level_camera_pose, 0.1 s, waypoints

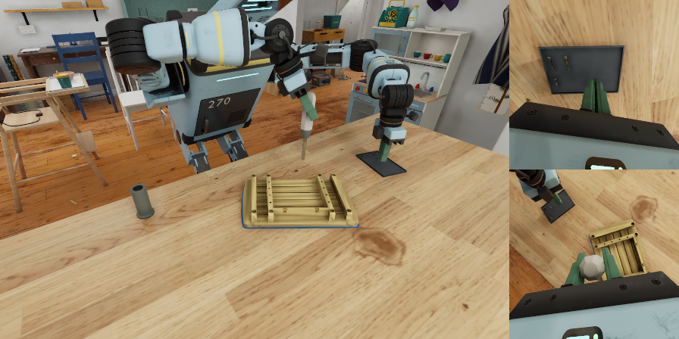R 149 261 673, 50 86 -4, -9 0 -100, 30. L 428 464 779, 4 100 -1, 7 -2 -100, 2. Base. Camera 506, -1 55 84, 100 1 0
R537565418550586496491500400030 L607616445504600499507498400002 B500500500

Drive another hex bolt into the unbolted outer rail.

R548560419550586496491500400000 L607611445516599496502495400000
